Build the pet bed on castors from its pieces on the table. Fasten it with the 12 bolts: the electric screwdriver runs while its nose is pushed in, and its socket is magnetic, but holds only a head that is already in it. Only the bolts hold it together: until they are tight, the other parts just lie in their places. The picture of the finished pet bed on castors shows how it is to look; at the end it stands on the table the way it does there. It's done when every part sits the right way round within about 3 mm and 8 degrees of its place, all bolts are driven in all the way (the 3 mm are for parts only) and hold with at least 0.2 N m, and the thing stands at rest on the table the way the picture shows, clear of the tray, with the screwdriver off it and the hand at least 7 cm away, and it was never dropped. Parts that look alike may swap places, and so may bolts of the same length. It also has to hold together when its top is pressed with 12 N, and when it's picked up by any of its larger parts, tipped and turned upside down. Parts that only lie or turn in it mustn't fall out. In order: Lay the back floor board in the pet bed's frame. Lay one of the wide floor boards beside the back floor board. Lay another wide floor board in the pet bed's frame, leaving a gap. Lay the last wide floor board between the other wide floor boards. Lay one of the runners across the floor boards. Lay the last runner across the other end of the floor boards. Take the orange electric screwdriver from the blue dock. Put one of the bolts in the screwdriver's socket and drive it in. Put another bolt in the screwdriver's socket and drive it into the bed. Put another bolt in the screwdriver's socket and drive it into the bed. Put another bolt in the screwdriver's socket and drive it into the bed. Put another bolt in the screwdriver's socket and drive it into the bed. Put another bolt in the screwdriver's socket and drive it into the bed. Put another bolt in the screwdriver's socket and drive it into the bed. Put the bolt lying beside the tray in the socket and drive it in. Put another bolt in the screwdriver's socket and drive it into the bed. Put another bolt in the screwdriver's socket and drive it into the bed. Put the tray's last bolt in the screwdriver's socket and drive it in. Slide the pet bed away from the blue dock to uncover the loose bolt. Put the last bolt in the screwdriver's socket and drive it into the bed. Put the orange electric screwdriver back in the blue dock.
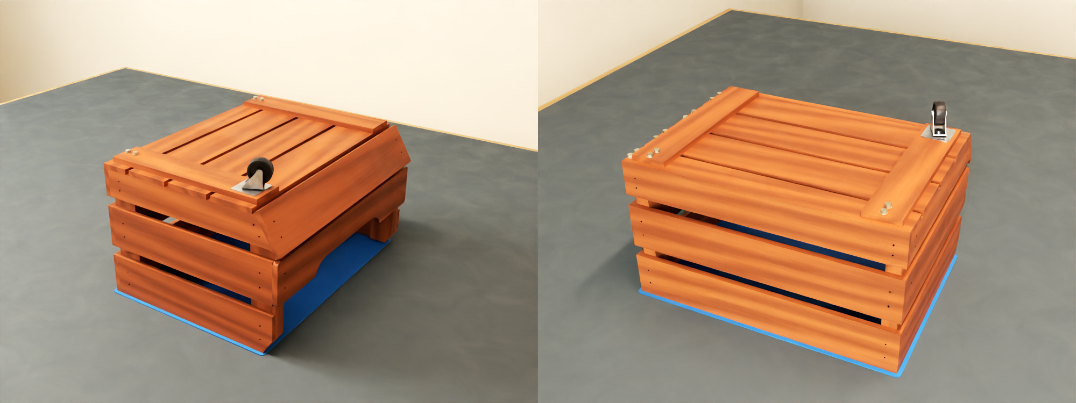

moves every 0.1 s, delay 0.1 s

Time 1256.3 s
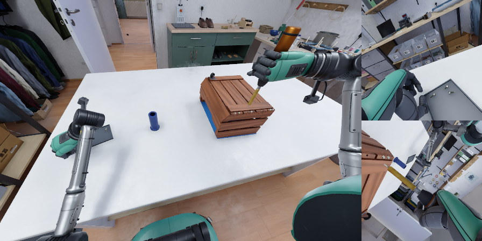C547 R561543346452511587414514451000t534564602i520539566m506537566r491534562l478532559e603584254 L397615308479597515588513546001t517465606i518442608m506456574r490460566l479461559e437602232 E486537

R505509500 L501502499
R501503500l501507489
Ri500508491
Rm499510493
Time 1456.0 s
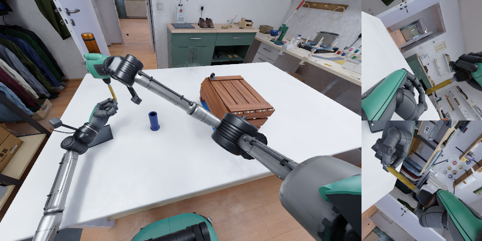C547 R431552363477512596404515475000t534565602i520539566m505538566r491534562l478532559e539568296 L436586348584474547548496412000t518461606i519449608m507455563r490457556l478458551e427603222 E486537

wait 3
Li501506496
hold
Rl500508489
hold
Rm500510493
L500499500
L500498500
Ri501508491
hold
hold
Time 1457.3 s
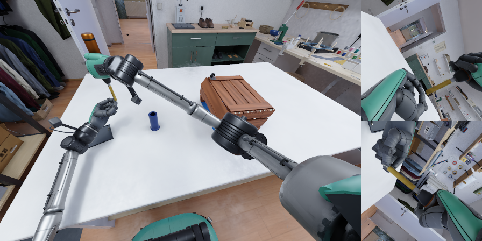C547 R431552363477512596404514475000t534565602i520539566m505537566r491534562l478532559e539568296 L435586348584474547548496412000t518461606i519449608m507455563r490457556l478458551e426603223 E486537

hold
hold
hold
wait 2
R500499499500500500500
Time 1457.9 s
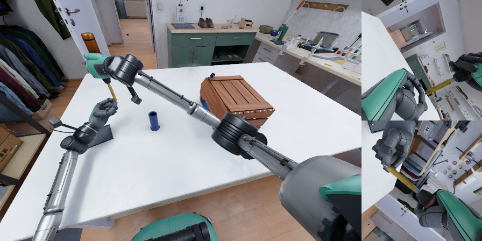C547 R431552363477513596404515475000t534564602i520539566m505537566r491534562l478532559e539568296 L435586348584474547548496412000t518461606i519449608m507455563r490457556l478458551e426603223 E486537

hold
hold
hold
hold
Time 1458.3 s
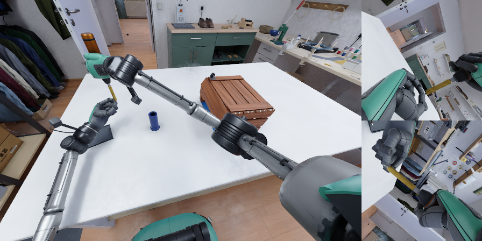C547 R431552363477512596404515475000t534564602i520539566m505537566r491534562l478532559e539568296 L435586348584474547548496412000t518461606i519449608m507455563r490457556l478458551e426603223 E486537

hold
hold
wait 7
L500498499
hold
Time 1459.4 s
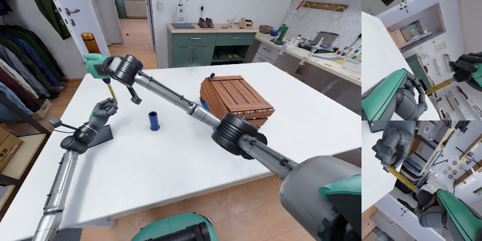C547 R431552363477512596404515475000t534564602i520539566m505537566r491534562l478532559e539568296 L435586348584474547548496412000t517461606i519449608m507455563r490457556l478458551e426603223 E486537

hold
R500499500
hold
hold
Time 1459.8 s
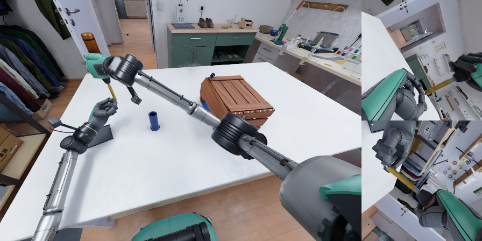C547 R431552363477512596404515475000t534565602i520539566m505537566r491534562l478532559e539568296 L435586348584474547548496412000t517461606i519449608m507455563r490457556l478458551e426603222 E486537

Ri500508491
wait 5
L501498500
hold
L500497499t501495498
L500497499
